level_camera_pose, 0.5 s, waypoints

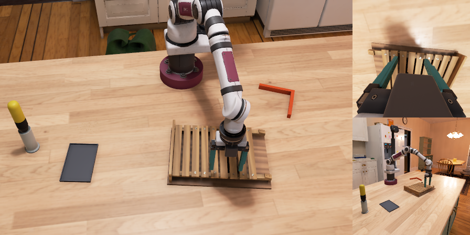R 148 919 650, 0 100 0, -100 0 4, 73. Camera 995, 0 74 68, 100 0 0
R537730412500600500400500504073

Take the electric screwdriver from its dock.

R536725413500600500400500505073
